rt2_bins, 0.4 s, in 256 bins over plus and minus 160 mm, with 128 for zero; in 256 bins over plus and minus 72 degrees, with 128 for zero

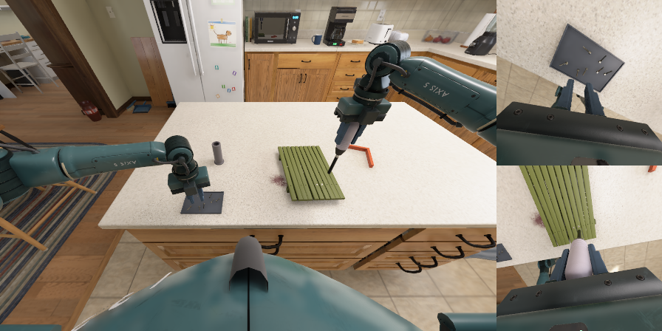R 519 -293 253, 1 0 -100, 3 -100 0, 33. L 430 175 74, -1 0 -100, 30 -95 0, 22. Base. Head 0 45. Camera 111 0 550, 71 0 -71, 0 -100 0

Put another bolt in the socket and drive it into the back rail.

0 128 128 128 128 128 128 254 130 129 126 128 128 118 198 128 128 128 128 128
